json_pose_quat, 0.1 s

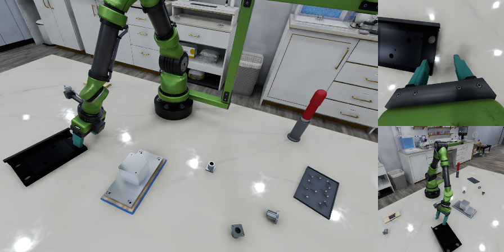R 315 -184 24, 6 -43 -90, -100 -6 -4, 61. Camera 607 294 500, -70 -25 -67, -38 92 6
{"arm": {"position": [0.315, -0.184, 0.024], "rotation": [0.140, 0.706, -0.672, 0.174], "gripper": 0.061}}

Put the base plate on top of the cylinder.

{"arm": {"position": [0.301, -0.166, 0.017], "rotation": [0.143, 0.721, -0.661, 0.153], "gripper": 0.060}}
